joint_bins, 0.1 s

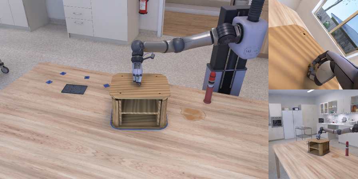R joints 146 114 71 57 -95 -78 -47, 270 -689 198, 8 2 -100, 98 -17 8, 0, tips 15 32 91, 15 46 92, 5 38 53, -9 36 47. Torso joints 774. Base. Camera 1371 -844 912, -82 10 -56, 11 99 1

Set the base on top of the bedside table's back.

128 125 124 124 129 128 127 0 128 128 128 128 128 128 128 128 128 128 128 128 128 128 128 128
